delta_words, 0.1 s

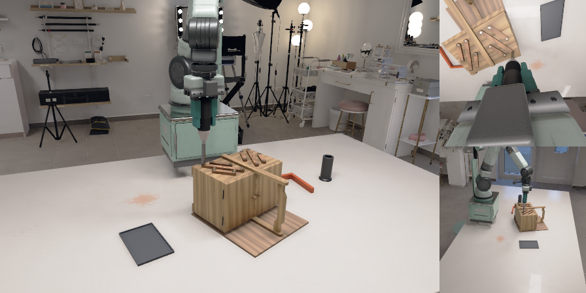R -38 252 855, 0 100 0, -87 0 -49, 35. Camera 549, 1 35 94, 100 -2 0

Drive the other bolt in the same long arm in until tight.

R down 3 tipaway 0 close 35
